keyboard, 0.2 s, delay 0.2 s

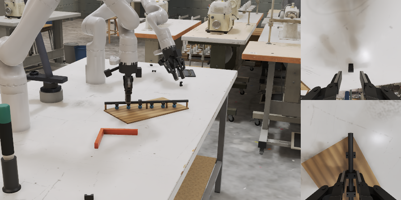R -84 503 1580, -1 100 -1, -12 0 99, 23. L 149 512 1968, 36 87 -35, 70 0 71, 42. Camera 1326, 0 31 95, 100 -1 0

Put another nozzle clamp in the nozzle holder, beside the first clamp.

R> z11
